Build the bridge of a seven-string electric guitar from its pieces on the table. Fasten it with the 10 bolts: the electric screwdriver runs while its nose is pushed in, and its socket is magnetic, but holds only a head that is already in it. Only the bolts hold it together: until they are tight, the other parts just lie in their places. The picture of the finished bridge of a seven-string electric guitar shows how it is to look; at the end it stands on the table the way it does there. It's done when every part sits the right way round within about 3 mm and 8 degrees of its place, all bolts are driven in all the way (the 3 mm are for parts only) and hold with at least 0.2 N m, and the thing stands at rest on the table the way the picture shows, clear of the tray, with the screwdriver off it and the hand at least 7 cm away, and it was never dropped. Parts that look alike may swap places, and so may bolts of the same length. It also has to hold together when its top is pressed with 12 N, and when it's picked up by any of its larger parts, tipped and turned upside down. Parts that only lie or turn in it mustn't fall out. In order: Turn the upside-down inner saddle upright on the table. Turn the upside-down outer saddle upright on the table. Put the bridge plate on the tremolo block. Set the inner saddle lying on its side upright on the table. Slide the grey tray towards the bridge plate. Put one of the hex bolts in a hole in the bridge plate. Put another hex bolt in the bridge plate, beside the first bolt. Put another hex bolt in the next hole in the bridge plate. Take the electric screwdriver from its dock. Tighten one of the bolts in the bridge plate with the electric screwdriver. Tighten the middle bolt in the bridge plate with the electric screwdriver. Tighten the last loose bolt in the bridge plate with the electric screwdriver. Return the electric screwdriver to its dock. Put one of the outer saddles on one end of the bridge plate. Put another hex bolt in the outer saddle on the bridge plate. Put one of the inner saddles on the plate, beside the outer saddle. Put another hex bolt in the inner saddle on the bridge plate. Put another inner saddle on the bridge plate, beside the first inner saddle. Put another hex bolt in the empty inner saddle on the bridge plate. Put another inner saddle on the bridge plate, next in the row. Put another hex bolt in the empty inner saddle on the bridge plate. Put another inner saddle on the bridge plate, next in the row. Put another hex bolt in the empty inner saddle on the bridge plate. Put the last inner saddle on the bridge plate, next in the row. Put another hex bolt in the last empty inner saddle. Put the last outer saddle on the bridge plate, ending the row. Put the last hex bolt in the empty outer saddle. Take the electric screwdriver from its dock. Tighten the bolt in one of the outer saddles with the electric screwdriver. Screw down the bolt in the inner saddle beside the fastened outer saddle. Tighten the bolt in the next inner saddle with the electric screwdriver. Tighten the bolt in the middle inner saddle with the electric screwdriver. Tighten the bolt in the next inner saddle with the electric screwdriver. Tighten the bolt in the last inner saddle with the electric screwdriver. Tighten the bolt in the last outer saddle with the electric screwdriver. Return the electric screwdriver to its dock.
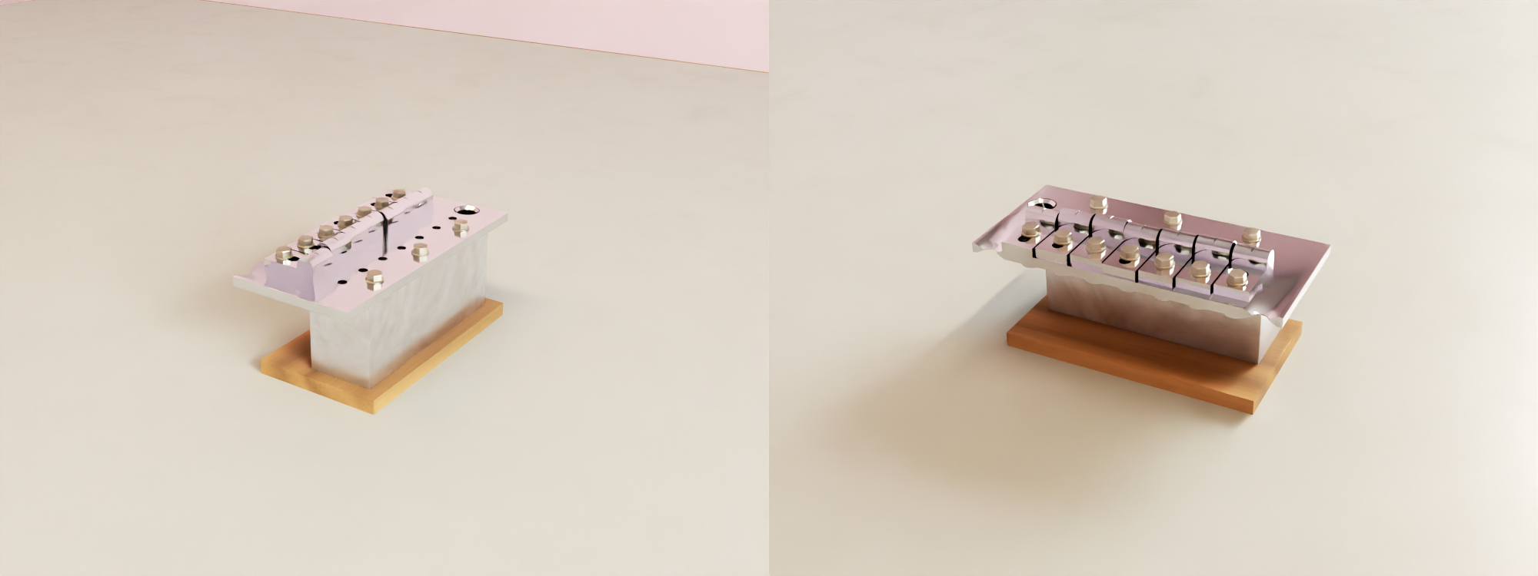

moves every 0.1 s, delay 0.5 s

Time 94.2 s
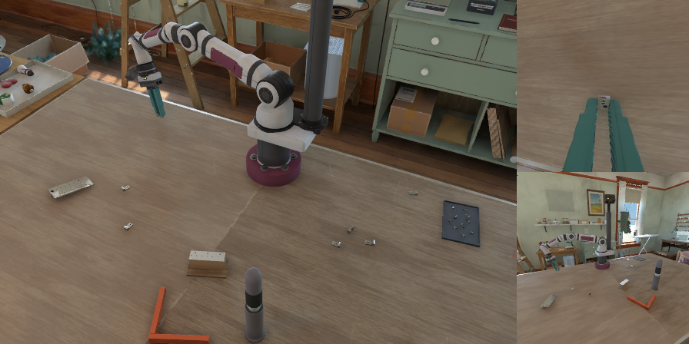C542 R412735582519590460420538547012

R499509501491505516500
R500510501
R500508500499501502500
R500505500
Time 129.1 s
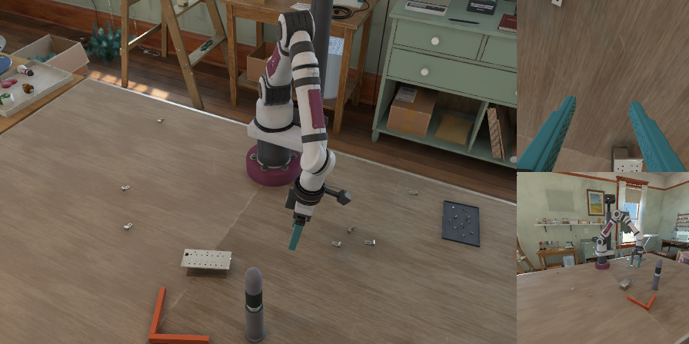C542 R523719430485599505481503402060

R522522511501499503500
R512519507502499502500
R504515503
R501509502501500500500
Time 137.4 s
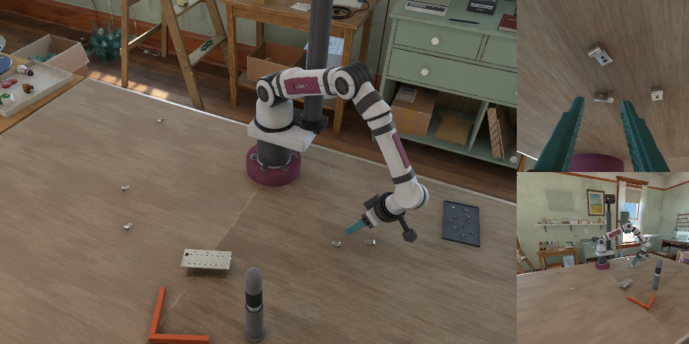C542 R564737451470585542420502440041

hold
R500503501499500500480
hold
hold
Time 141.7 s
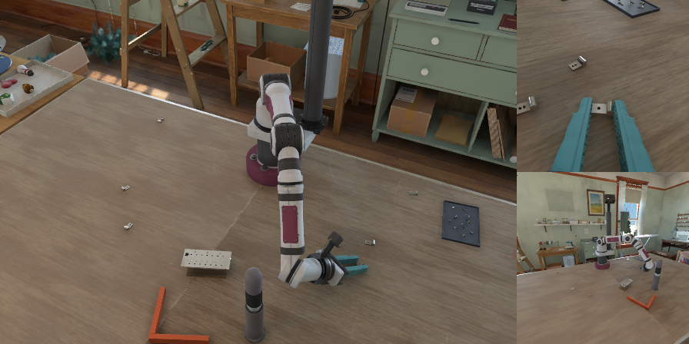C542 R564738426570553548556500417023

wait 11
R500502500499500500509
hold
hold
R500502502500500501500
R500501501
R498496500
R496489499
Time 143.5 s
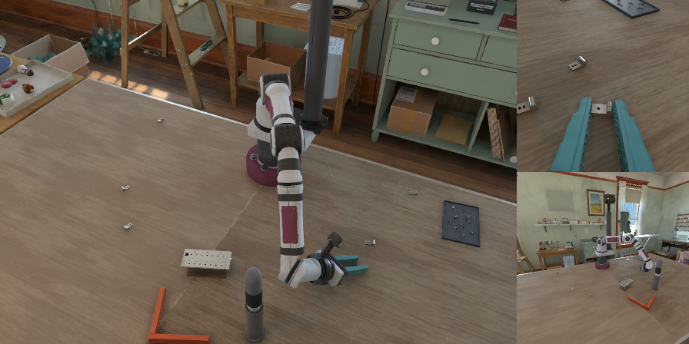C542 R564738426571552548556500417024

R497481500495496500500
R500477503489491499528
R503483507481484499500
R504490509476479499500
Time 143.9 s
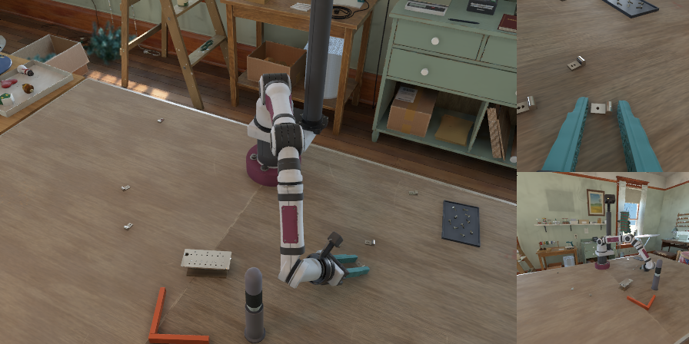C542 R564738426570553547556500417032

R505495509474476498500
R506497509475475498500
R506498508476474498500
R505499508476473498500
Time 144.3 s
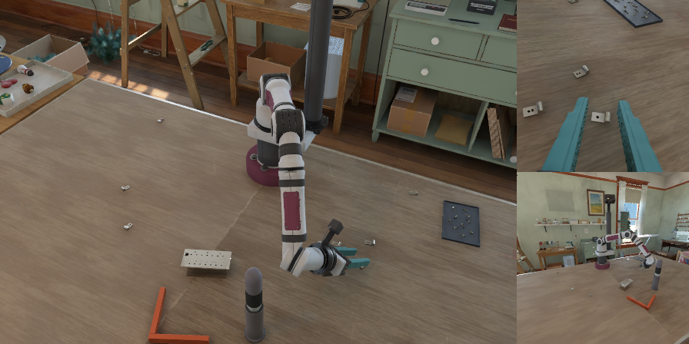C542 R563730427567558547563490423032

R505500508477472498500
R506500508478472498500
R505500507479471498500
R504501507479471498500
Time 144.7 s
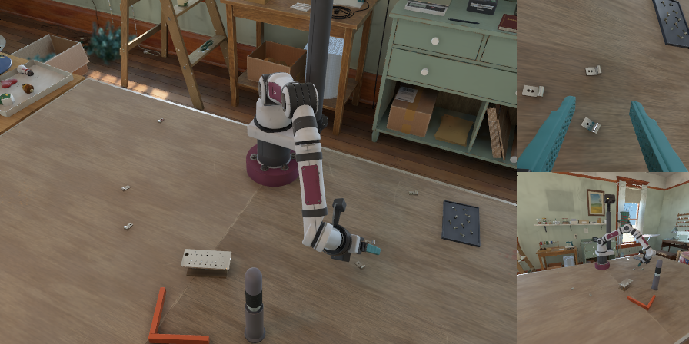C542 R565728432552574542584465459060

R504501507480470498500
R505501508481470499500
R505501508482469499500
R505502508482469499500
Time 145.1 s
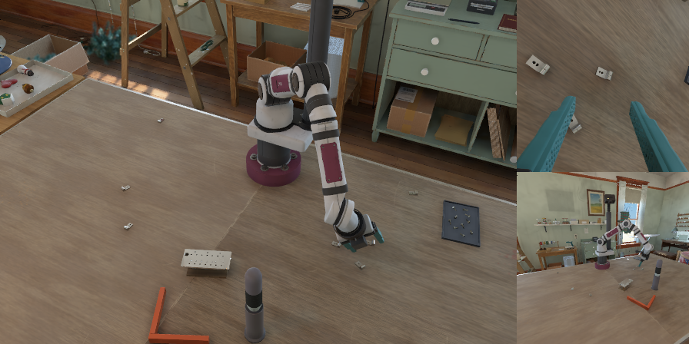C542 R567729436538586533589456510060

R505502508483469500500
R505502507484469500500
R505503507485469500500
R506503508486471501500
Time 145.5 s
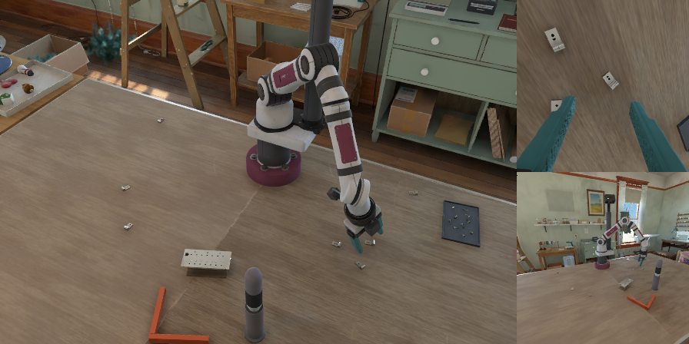C542 R567730438529593522575463555060

R506504508488475501500
R505504507491479501500
R503506505495486501500
R502507503498492501500
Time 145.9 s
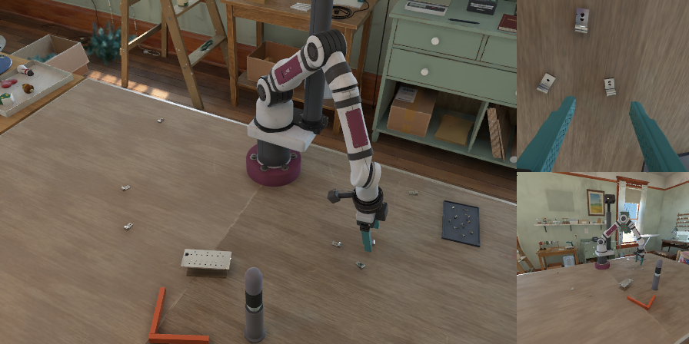C542 R569732441522597508535485593060

R501505502
R500501501500499500500
hold
hold
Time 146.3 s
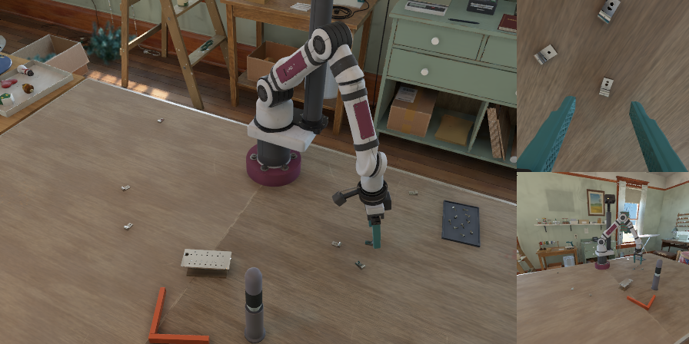C542 R571733443519598499502500600060

hold
hold
hold
hold
hold
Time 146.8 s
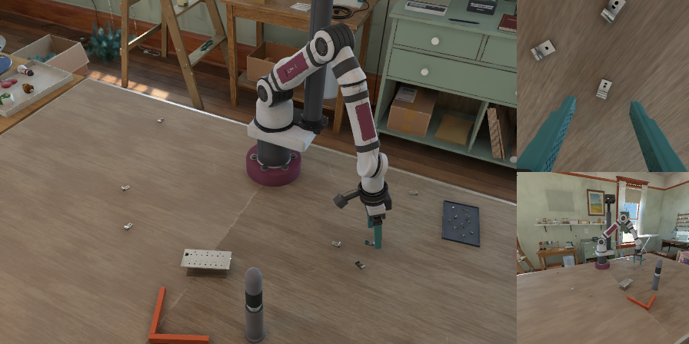C542 R572735444518598499495502600060

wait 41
R502496500499499499500
R505490500498498499520
R515485502499494499500
R527481504499489498500
R539482506500484499500
R546486506501480500500
R551491507501478500500
R553495509501478501500
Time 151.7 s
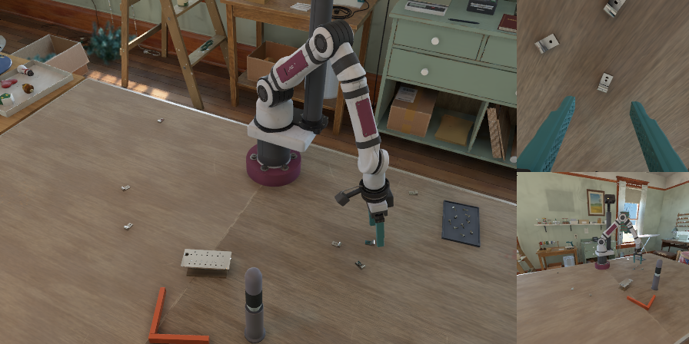C542 R573732444519598498492504600069

R553498512501480501500
R553500513500481501500
R551503514499482500500
R547506515499483500500
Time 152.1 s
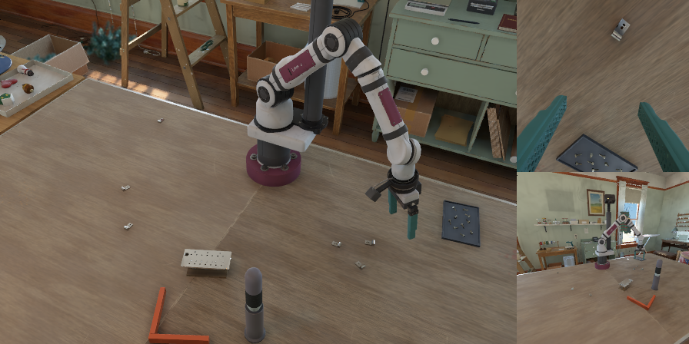C542 R591725445519598503467504594080

R540509514499486500500
R532511511499490499500
R522512507499494499500
R512511503500497499500
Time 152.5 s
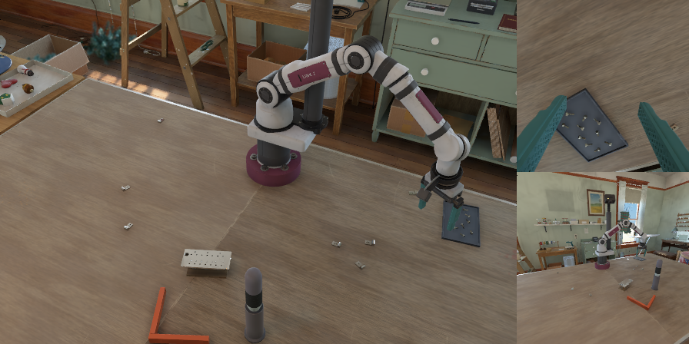C542 R611724449515599508444502583080

R505507501
hold
hold
hold
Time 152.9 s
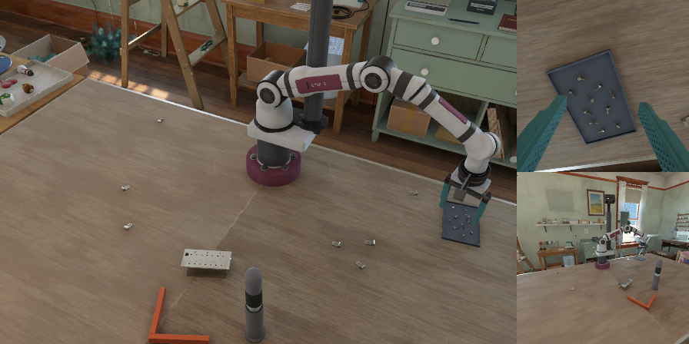C542 R629727454511599509428502569080

hold
hold
hold
hold
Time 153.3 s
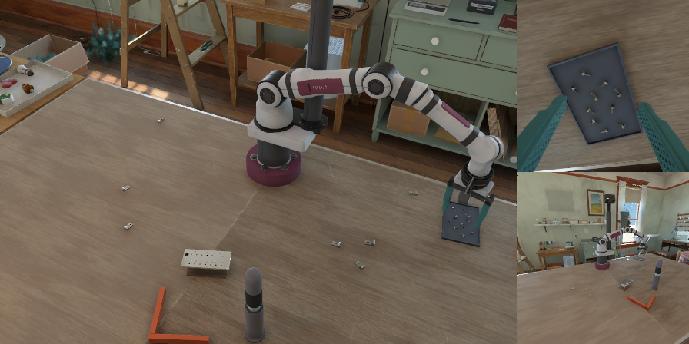C542 R632730455511599510426502567080

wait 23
R500499499500501500500
R500497498500505501500
R499496496500511502460
R499496493500518503460
R499498489499525504460
R499501488499531504460
R498503487499533505460
R498504487499534505500
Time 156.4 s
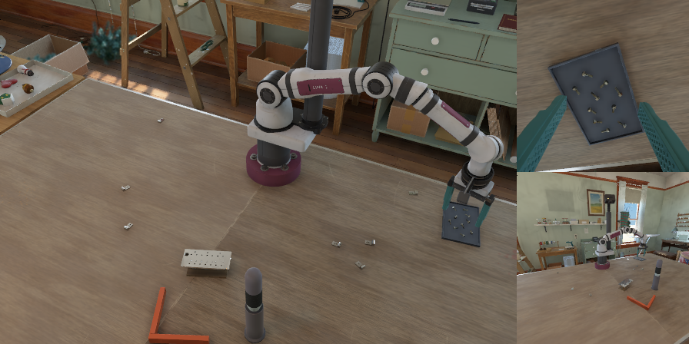C542 R632730455511599509428502569080

R498506488499533504500
R498506488498532503500
R499507488498528503500
R500508490498523502500
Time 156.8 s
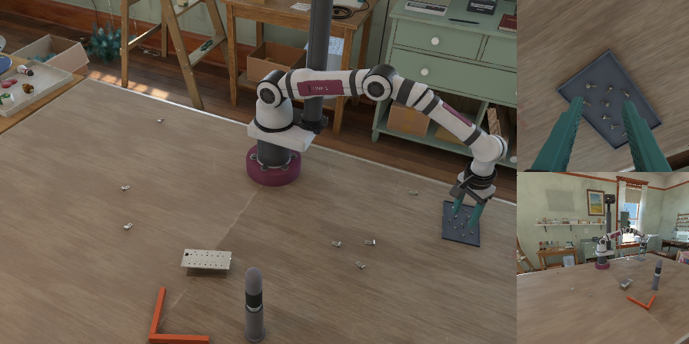C542 R631729451509599505457499590036

R500510493498517502500
R500510496499510501500
R501508499500504500500
hold
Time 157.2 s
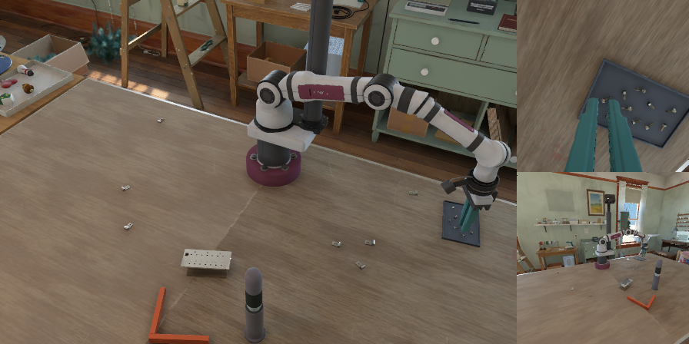C542 R630731447504600500505499600010

R500501500
hold
hold
hold
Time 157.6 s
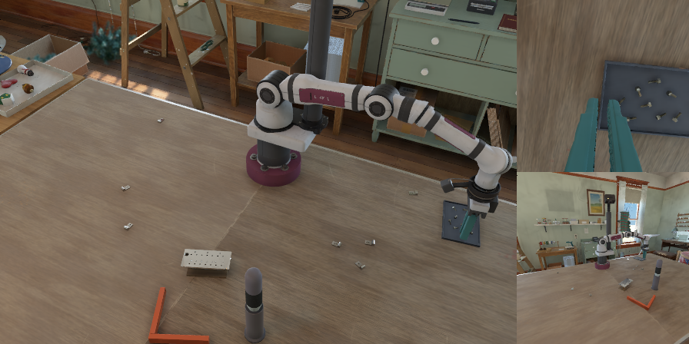C542 R630735445501600498531502595010

hold
hold
hold
hold
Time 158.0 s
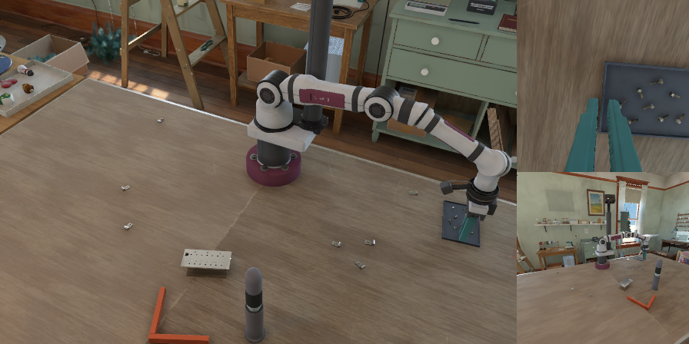C542 R630736445501600498532502595010

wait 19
R500501500
R500504500
R500507500500500501500
R501509500
R501509500
R500507500
R500504499
hold
R500500500499500500490
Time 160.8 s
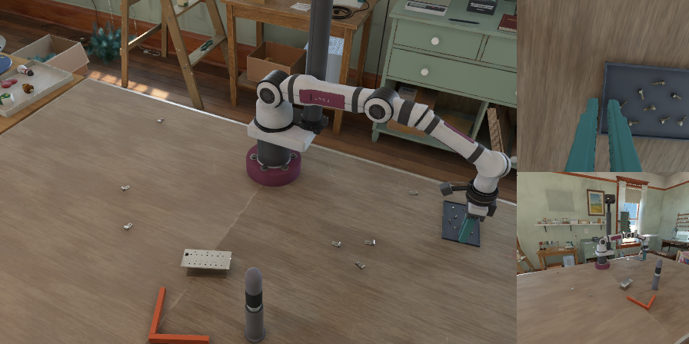C542 R630737445501600498532502595010

R500500500
hold
hold
hold
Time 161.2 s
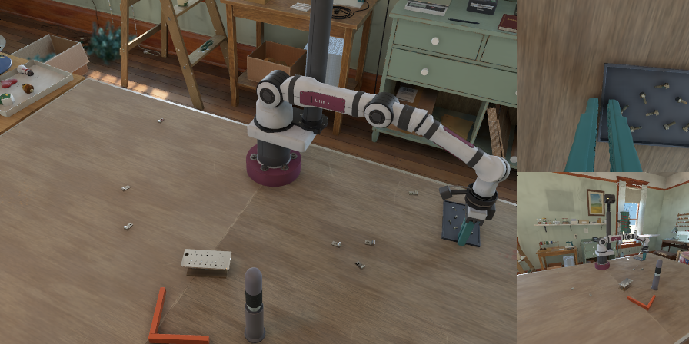C542 R630740445500600498532502595010

hold
hold
hold
hold
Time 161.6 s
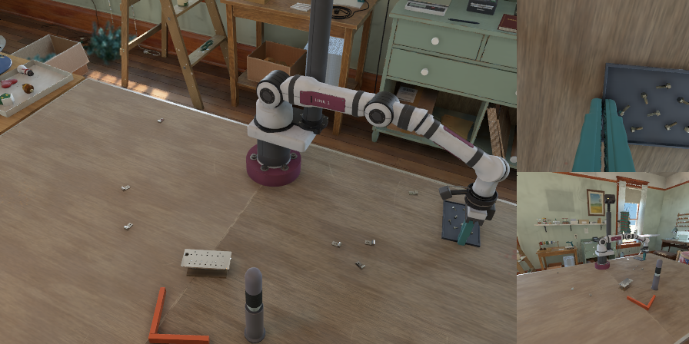C542 R630740445500600497532503595003

hold
R499500501
R498500501
R496500501
R494501500
R492501501
R491501501
R489501500
R488501500
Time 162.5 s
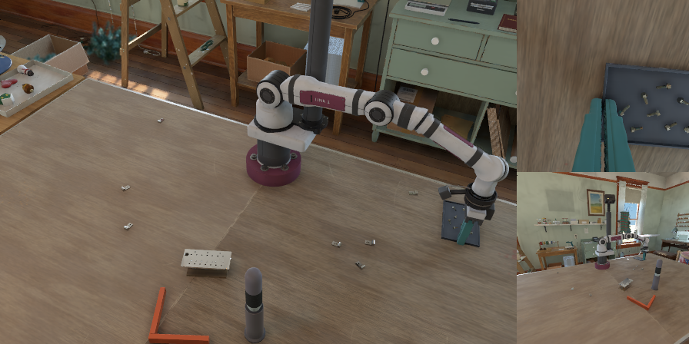C542 R629740445500600497532503595003

R486501500
R484501500
R484500499
R483500498
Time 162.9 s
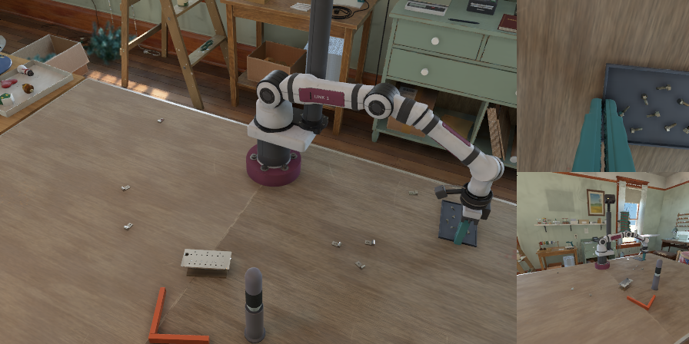C542 R627740445501600497534502594003

R485500499
R487500499
R488500499
R490500499
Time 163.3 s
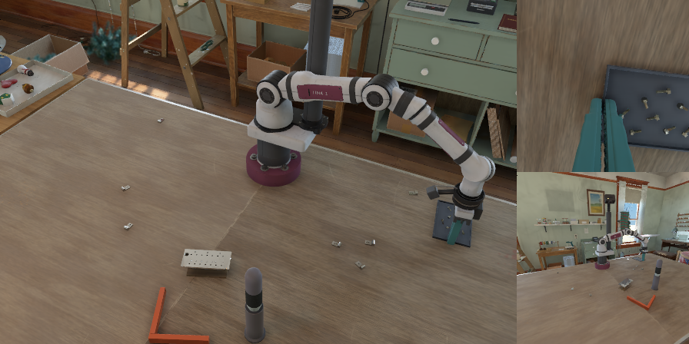C542 R622741445501600498533502594003

R491500500
R492500500
R494500499
R495500499
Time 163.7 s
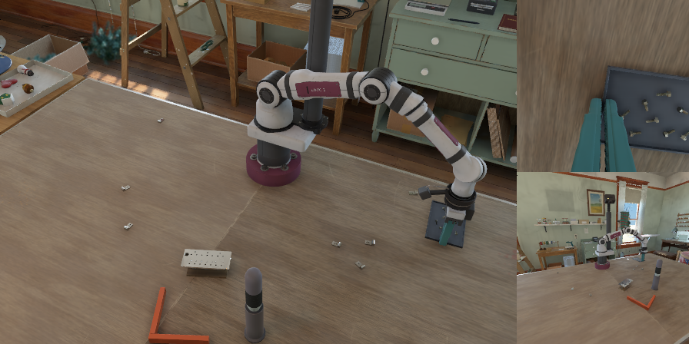C542 R617741445501600497534502594004

hold
hold
hold
hold
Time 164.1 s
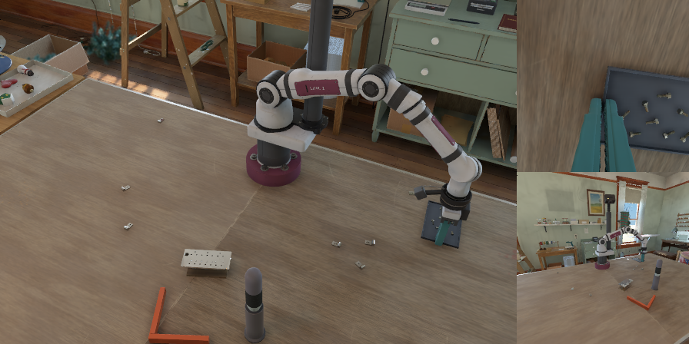C542 R615741445501600497534502594004

hold
hold
hold
hold
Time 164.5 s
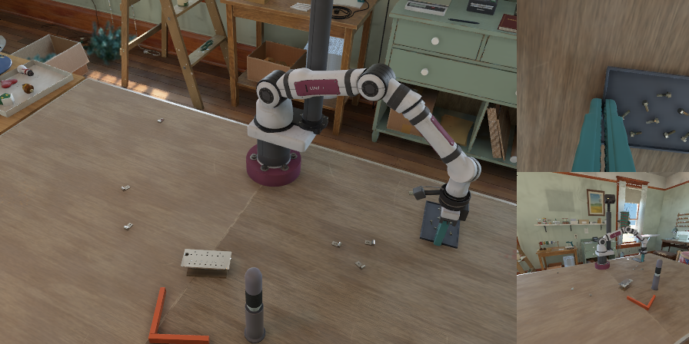C542 R614741445500600497534502594003

hold
hold
hold
hold
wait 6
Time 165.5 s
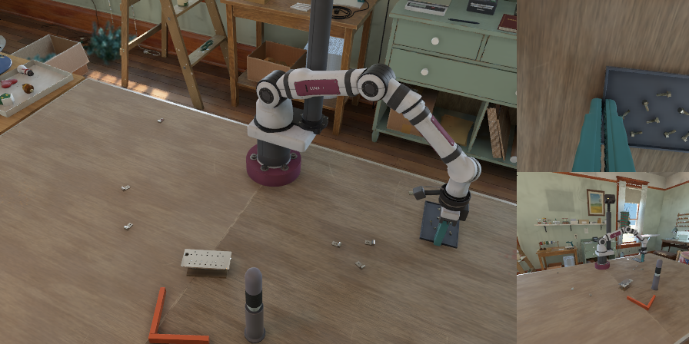C542 R614741445500600497534503594003

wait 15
R499501501500498501514
R499501501500498501507
hold
R500500500501499500500
hold
R500496499
R500489499
R500482502499505500500
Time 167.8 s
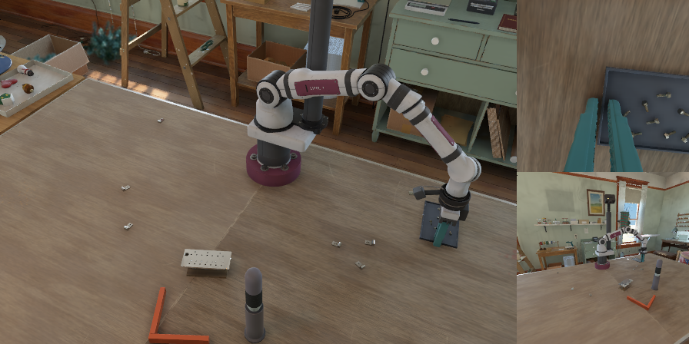C542 R614741445499600497533503594017

R501478507499514499507
R502482511500524499500
R502489514501532500500
R501495516501536500500
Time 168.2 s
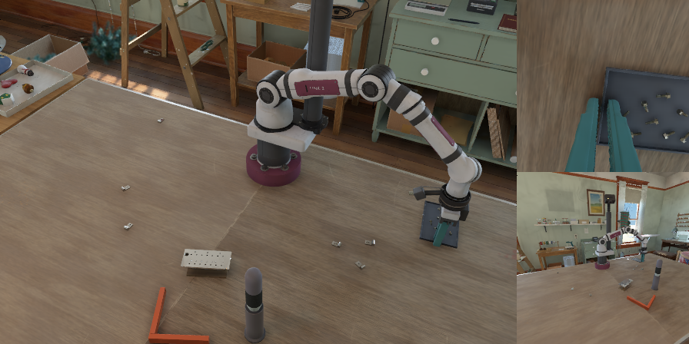C542 R614740445500600498532502595010

R502497517500537499500
R501499517500538500500
R501500516501538500500
R500503515501537499500
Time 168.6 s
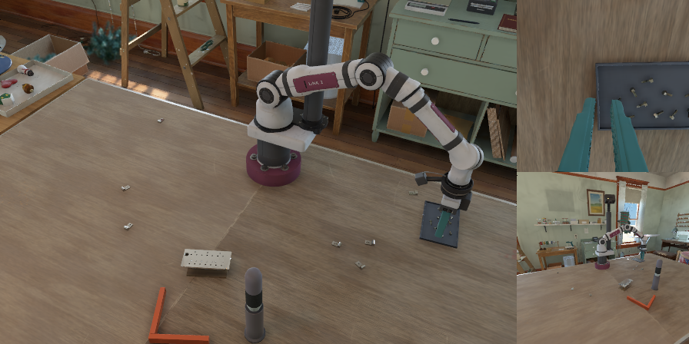C542 R615732448500600497550503586017

R500504515501536499500
R501504514501532500500
R501504511501526501500
R500506508501518501500
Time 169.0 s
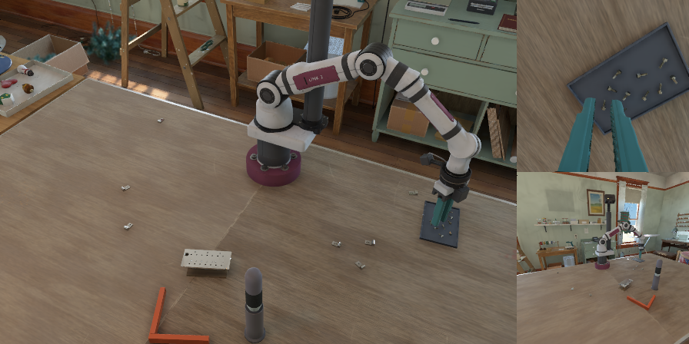C542 R616730456499600497588502547017

R499507506501511500500
R499506503501505500500
hold
hold
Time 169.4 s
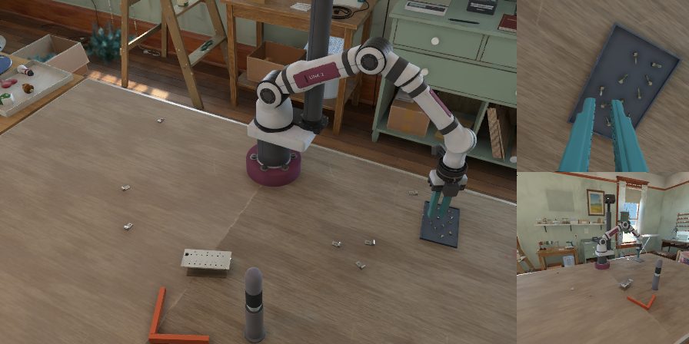C542 R618732462499600498600501501017

R500500500500500500500
hold
hold
hold
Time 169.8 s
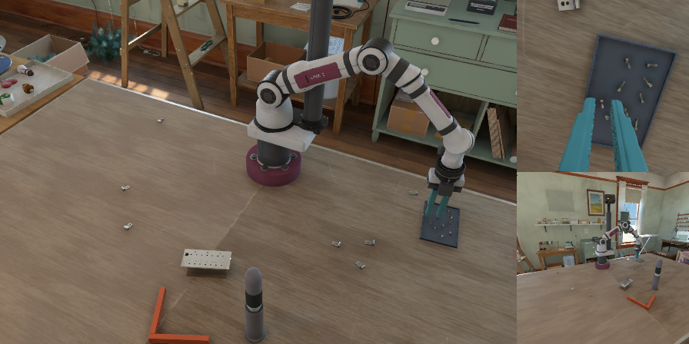C542 R618734465498600500597501477017

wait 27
R500501500500500500493
R500504500500499500500
R500508499500498500500
R499511499
R499512500500499500500
R500510500500499500500
R500507500
hold
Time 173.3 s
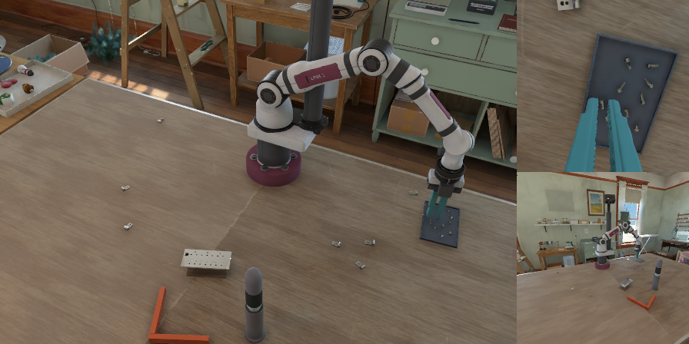C542 R618735465498600500597502477009

R500501500500500500491
hold
hold
hold
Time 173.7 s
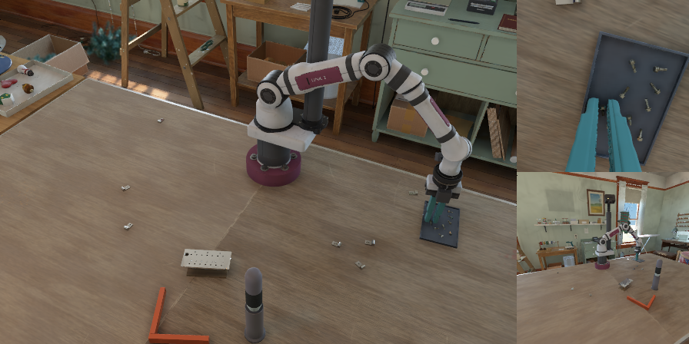C542 R618740465498600500598502479009

hold
hold
hold
hold
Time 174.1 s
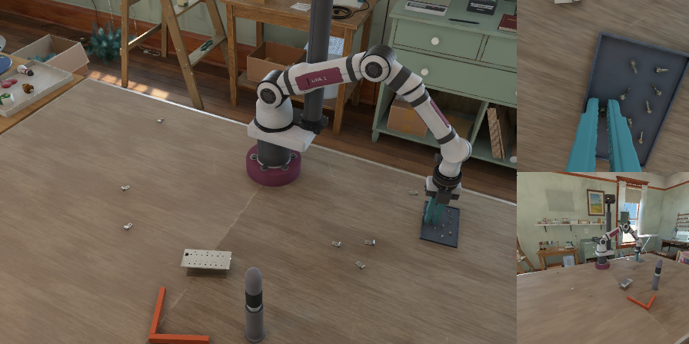C542 R618741465498600500598502479009

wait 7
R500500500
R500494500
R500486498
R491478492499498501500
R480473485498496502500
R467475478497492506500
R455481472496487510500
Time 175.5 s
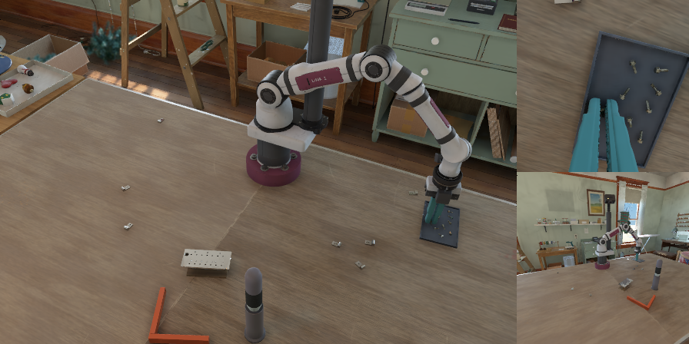C542 R618741465498600500598502479006

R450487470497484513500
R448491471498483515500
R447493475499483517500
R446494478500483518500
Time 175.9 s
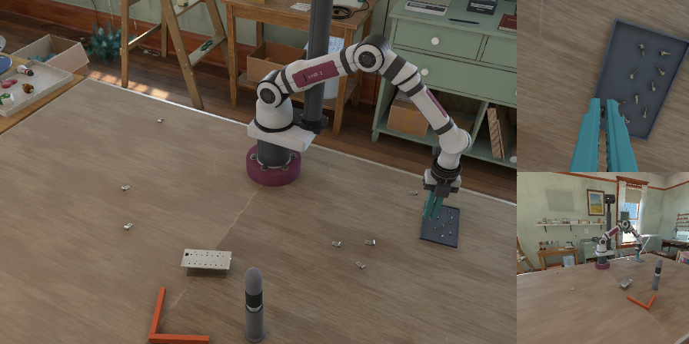C542 R612731460497600498599503484006

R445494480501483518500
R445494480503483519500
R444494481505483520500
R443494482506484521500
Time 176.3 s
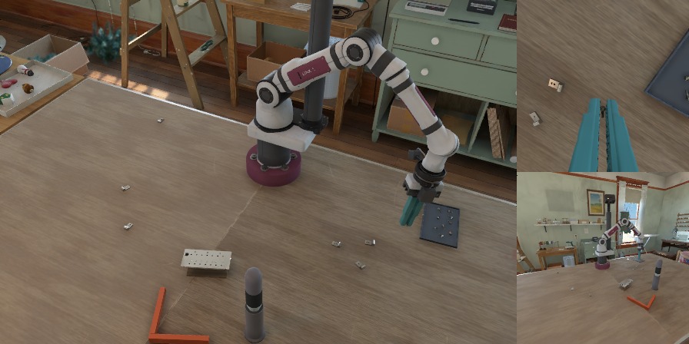C542 R593726449483598493598517504006

R444495484508484521500
R444495486510485521500
R443496488512486522500
R443496491514486522500
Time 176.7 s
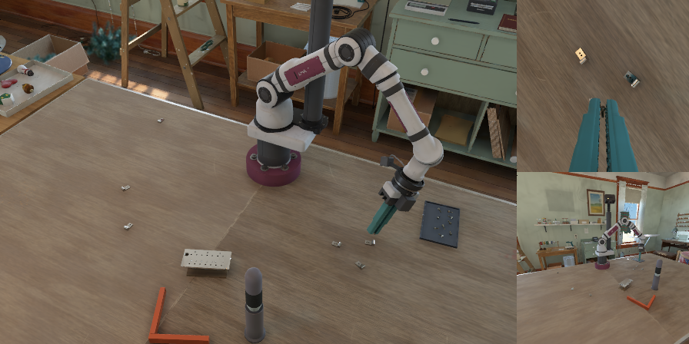C542 R569723441462592488587540528006

R442497495516487522500
R441497497518488521500
R441497498520490521500
R442497499521491521500
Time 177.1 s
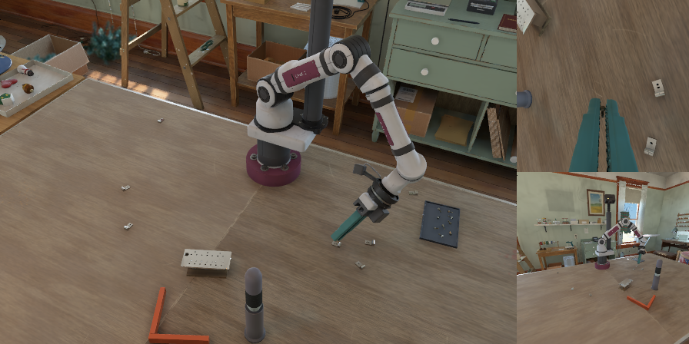C542 R542720433438577488560557555006

R441498501523492520500
R442498504524493519500
R445501505524494517500
R448505505524496515500
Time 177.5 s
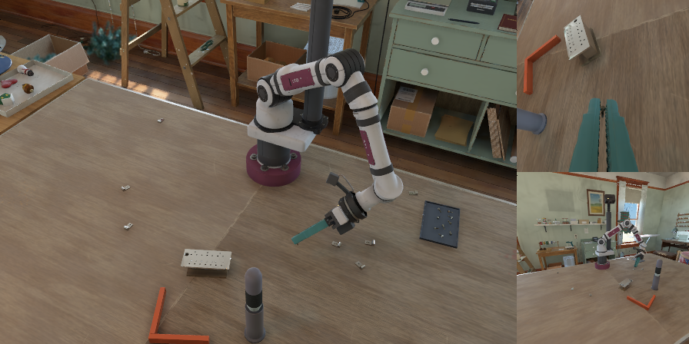C542 R520719431421561491534555576006

R457509505520498512500
R466511505515499509500
R478511504509500505500
R488510502505501502500
